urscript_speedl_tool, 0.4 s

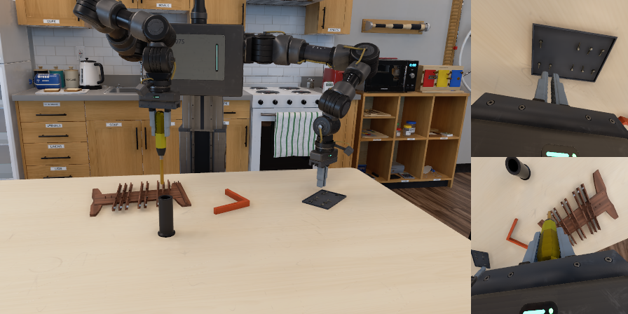R -216 249 1148, 0 100 0, -98 0 18, 29. L 313 459 1320, -1 100 1, -69 0 -72, 8. Base. Camera 503, 1 27 96, 100 -2 0

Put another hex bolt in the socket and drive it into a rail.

speedl(in_tool([0.007, -0.005, -0.003, 0.01, 0.00, 0.02]), a=5) # right
rq_move(255) # right
speedl(in_tool([0.004, -0.004, 0.011, -0.01, 0.01, -0.02]), a=5) # left
rq_move(235) # left
set_base([0.000, 0.000, 0.000])
